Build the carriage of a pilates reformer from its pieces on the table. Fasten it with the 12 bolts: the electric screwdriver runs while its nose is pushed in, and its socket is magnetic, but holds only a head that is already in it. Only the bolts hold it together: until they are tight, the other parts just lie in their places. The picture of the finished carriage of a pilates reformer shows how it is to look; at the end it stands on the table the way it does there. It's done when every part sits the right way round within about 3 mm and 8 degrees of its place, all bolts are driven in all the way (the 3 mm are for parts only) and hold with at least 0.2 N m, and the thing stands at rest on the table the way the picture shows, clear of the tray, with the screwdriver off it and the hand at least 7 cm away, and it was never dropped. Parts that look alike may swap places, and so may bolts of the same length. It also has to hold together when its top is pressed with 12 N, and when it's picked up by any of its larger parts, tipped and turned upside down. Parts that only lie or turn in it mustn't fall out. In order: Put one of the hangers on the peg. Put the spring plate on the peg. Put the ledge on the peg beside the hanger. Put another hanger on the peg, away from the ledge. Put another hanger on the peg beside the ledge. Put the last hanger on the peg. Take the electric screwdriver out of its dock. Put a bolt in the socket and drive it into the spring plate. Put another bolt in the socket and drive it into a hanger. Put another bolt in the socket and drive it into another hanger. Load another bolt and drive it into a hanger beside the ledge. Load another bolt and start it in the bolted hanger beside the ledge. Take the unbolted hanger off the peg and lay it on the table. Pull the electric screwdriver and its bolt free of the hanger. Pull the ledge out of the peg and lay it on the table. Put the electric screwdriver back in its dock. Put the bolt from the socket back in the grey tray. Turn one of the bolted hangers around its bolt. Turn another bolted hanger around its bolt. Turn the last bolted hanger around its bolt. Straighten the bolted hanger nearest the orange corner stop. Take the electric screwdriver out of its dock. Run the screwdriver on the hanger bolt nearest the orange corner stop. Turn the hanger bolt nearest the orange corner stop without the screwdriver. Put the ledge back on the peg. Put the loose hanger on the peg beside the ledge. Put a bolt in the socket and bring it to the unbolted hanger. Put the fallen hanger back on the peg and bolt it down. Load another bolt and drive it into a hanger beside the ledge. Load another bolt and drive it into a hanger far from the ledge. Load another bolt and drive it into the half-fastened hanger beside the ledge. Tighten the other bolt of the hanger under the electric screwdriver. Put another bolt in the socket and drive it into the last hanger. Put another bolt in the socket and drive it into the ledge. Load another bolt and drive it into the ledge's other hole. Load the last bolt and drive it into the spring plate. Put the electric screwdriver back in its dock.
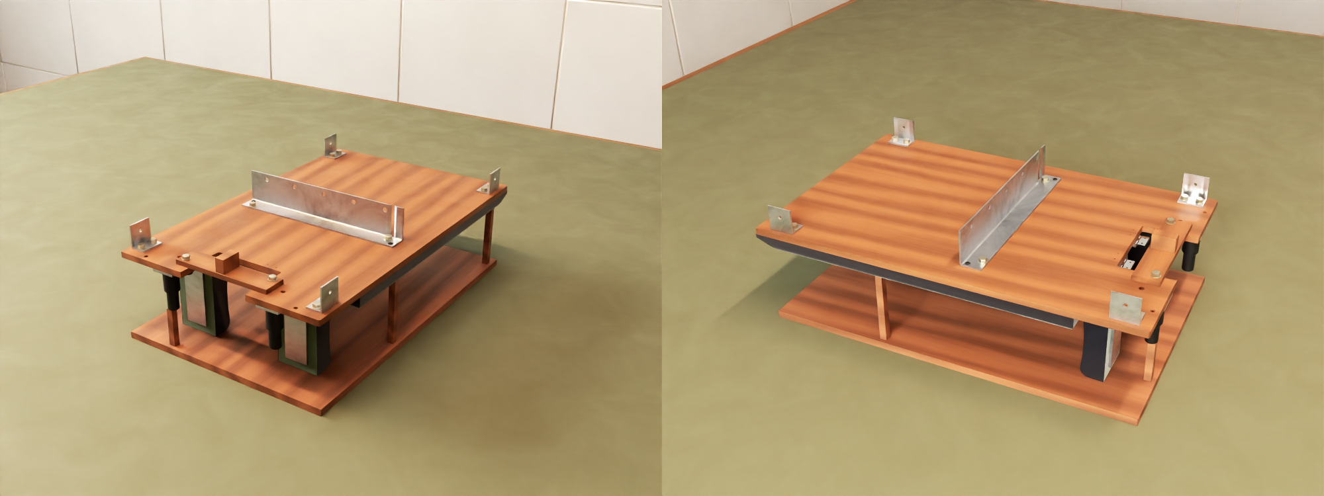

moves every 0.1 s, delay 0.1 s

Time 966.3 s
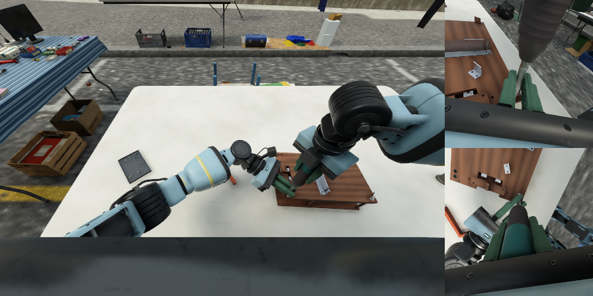C551 R556596307500600500550500413033e628546280 L559623306580530449446500416010e454598288

hold
hold
hold
L500500500500498501500
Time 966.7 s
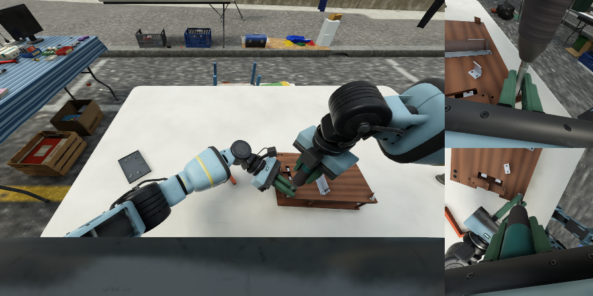C551 R556596307500600500550500413033e628546280 L559623306580530449446500416010e454598288

L501500501500492501500
L501500501500486500500e477511494
L501500502500483500500
L500500502500483500500
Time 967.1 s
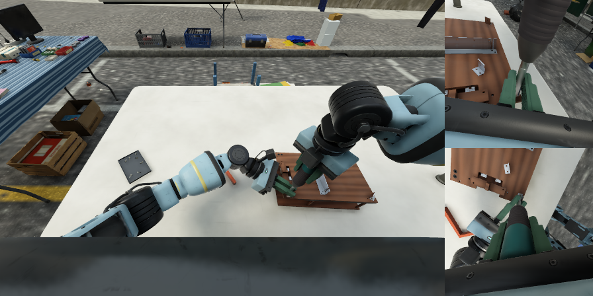C551 R556596307500600500550500413033e628546280 L560623306589531466465500406010e446602285

L500500502500483500500
L500500502500483500500
L500500502500483500500
L500501502499483500500
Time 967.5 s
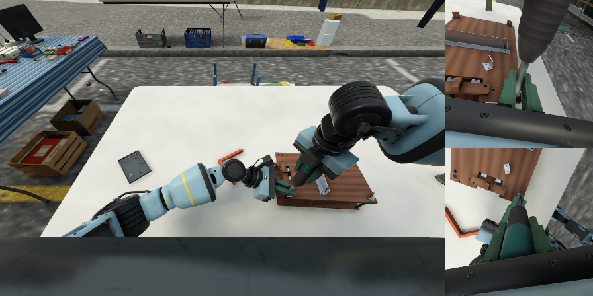C551 R556596307500600500550500413033e628546280 L560623307595531490490500401010e438606282

L500501502500483500500
L500500502500483500500
L500500501500483499500e505524467
L500500502500484499500e512528458
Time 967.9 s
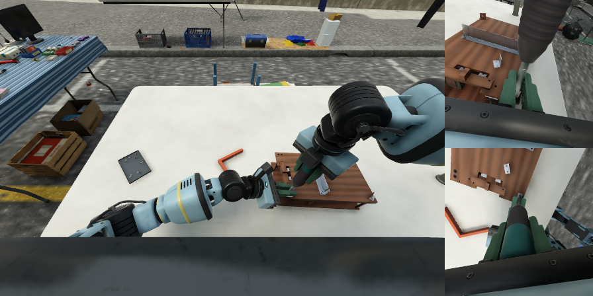C551 R556596307500600500550500413033e628546280 L560624308594531512512500401010e437612274

L499500502500491500500
hold
hold
hold
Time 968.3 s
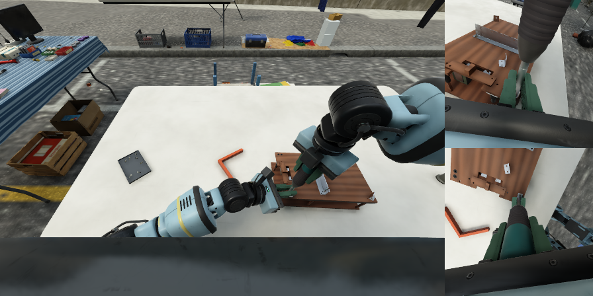C551 R556596307500600500550500413033e628546280 L560623308593531519520500402010e439616267

hold
L500501501499500500514
L500501501499500500505
hold
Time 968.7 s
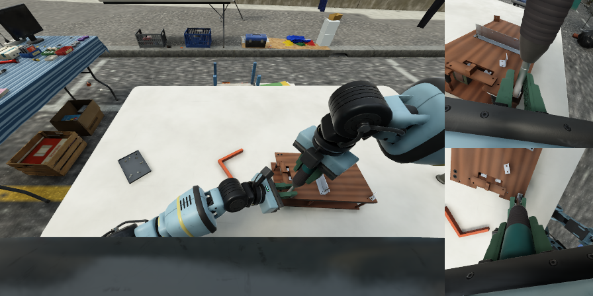C551 R556596307500600500550500413033e628546280 L560624309593531519520499402015e439616267

L501500498500506500500e498494510
L501500498500513500500e496487522
L500500499500517500500
L499501498500518501500
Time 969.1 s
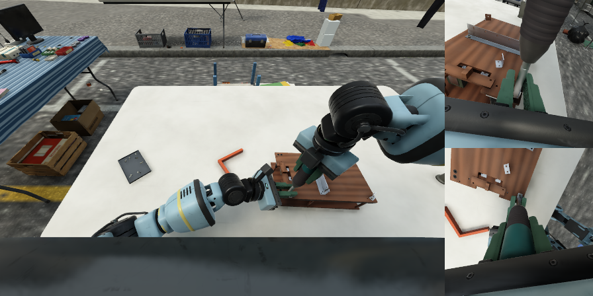C551 R556596307500600500550500413033e628546280 L560624308595531501502500400015e437611275

L499500498500518501500
L500499498500517500500
L500499498500517499500
L500500498500517500500
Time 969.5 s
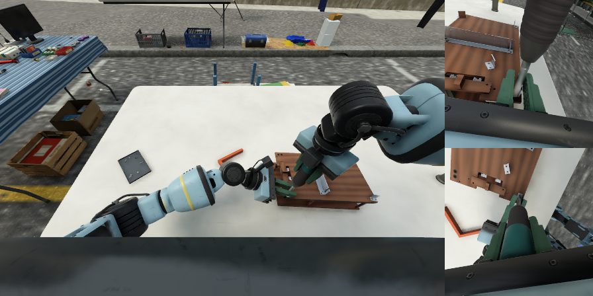C551 R556596307500600500550500413033e628546280 L560624307593531480479500402015e441606282

L500499498500517500500
L500499498500518500500
L499501498500517500500
L499500498500516500500
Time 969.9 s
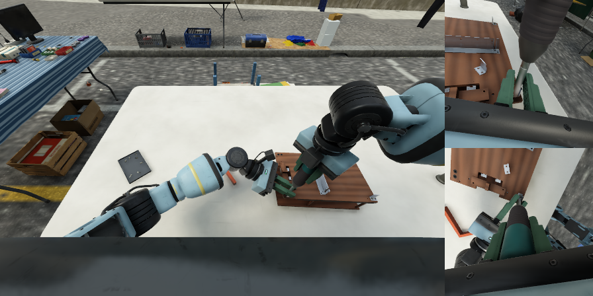C551 R556596307500600500550500413033e628546280 L560623306584530454452500412015e450601286

L499500498500511500500
hold
hold
L500500500500500500485
